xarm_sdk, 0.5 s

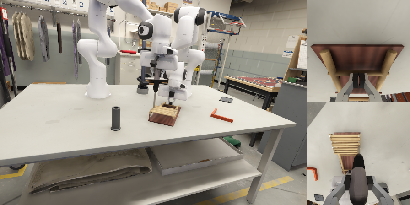R 479 -82 252, -2 1 -100, -61 -79 1, 28. L 355 92 36, 19 -15 -97, 61 79 0, 2. Camera 1292 -425 406, -87 36 -33, 35 93 10
right.set_servo_cartesian([479.1, -82.1, 251.5, 179.6, 1.0, -37.7])
right.set_gripper_position(295)
left.set_servo_cartesian([355.4, 91.8, 36.4, -179.8, 13.7, 142.6])
left.set_gripper_position(18)

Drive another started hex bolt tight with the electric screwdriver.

right.set_servo_cartesian([478.6, -82.2, 245.7, 179.5, 1.1, -37.6])
right.set_gripper_position(0)
left.set_servo_cartesian([355.7, 92.7, 30.5, -179.6, 13.4, 142.7])
left.set_gripper_position(64)
